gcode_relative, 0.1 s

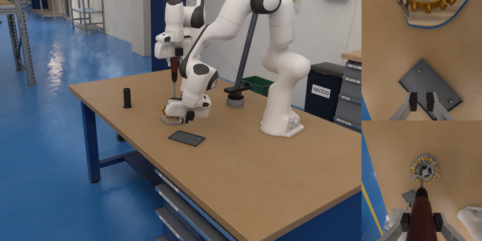R 427 0 303, 0 1 -100, -100 0 0, 35. L 486 184 81, 4 -33 -94, -93 32 -15, 14. Camera 1313 1358 713, -52 -76 -40, -83 56 2

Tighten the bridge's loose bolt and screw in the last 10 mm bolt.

T1 G91 G1 X-3.7 Y-18.8 Z-1.5 A0.0 B0.0 C0.0 S25.4
T2 G91 G1 X3.3 Y-4.2 Z-6.7 A4.9 B1.1 C-2.4 S13.7
